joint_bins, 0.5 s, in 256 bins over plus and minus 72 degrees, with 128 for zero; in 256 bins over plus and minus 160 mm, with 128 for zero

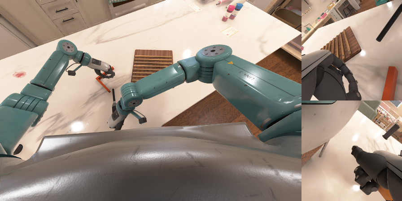R joints 76 0 -107 102 73 -45 -5, 219 131 36, -9 -8 -99, -35 93 -4, 0, tips 55 100 78, 22 40 59, 5 36 62. L joints 48 35 -37 71 87 -81 -72, 509 221 36, -5 -6 -100, -5 100 -6, 0, tips 19 -39 106, 20 -52 107, 7 -45 63. Torso joints 280. Base. Head -4 68. Camera 136 -4 549, 37 -3 -93, -7 -100 0

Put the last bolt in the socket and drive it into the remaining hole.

115 144 137 127 151 151 87 0 128 128 128 128 128 128 128 128 128 140 119 124 109 127 119 143 0 128 128 128 128 128 128 128 128 128 128 128 128 128 128 128
